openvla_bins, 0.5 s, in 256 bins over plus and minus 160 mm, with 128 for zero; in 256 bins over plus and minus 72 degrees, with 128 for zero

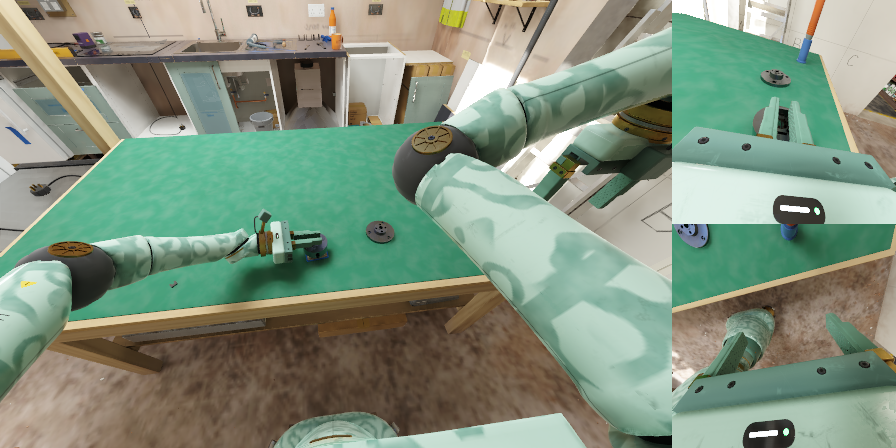R 376 -35 364, 0 67 74, 99 -8 8, 110. L -54 39 628, 96 -8 28, 25 72 -65, 15. Base. Camera 553, 0 -67 -74

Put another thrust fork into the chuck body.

128 128 128 128 128 128 255 130 128 128 128 128 129 0 128 128 128
